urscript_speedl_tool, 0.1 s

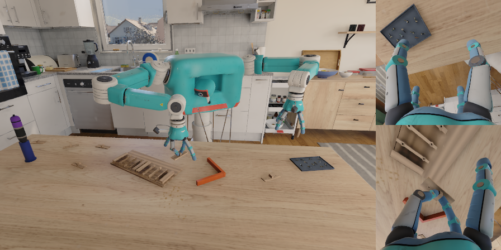R -46 450 747, 0 100 0, 68 -1 74, 4, tips 0 -9 123, 86 0 116, 0 9 123, -86 0 116. L 465 385 863, 0 100 0, -93 0 -36, 126, tips 0 73 123, 73 0 123, 0 -73 123, -73 0 123. Base. Camera 535, -1 40 92, 100 2 0

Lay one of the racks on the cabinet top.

speedl(in_tool([0.110, -0.198, 0.021, -0.02, -0.04, -0.28]), a=5) # right
rq_move(255) # right
set_thumb([0.000, 0.000, 0.000]) # right
set_index([0.000, 0.000, 0.000]) # right
set_middle([0.000, 0.000, 0.000]) # right
set_ring([0.000, 0.000, 0.000]) # right
speedl(in_tool([0.000, 0.000, 0.000, 0.00, 0.00, 0.00]), a=5) # left
rq_move(0) # left
set_thumb([0.000, 0.000, 0.000]) # left
set_index([0.000, 0.000, 0.000]) # left
set_middle([0.000, 0.000, 0.000]) # left
set_ring([0.000, 0.000, 0.000]) # left
set_base([0.000, 0.000, 0.00])
